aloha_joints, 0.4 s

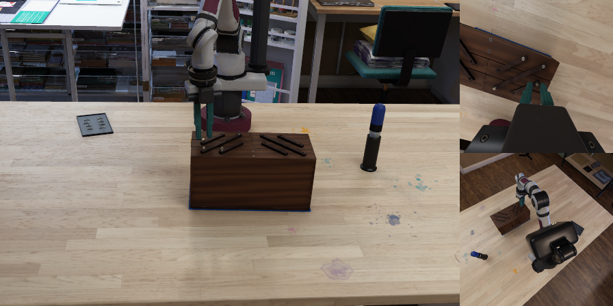R joints 13 31 87 -18 75 -47, 424 -92 183, -2 4 -100, 20 -98 -4, 16. Camera 1669 -161 808, -87 9 -48, 8 100 4
[0.235, 0.539, 1.523, -0.322, 1.307, -0.817, 0.20]

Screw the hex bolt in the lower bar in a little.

[0.216, 0.517, 1.561, -0.336, 1.251, -0.820, 0.20]
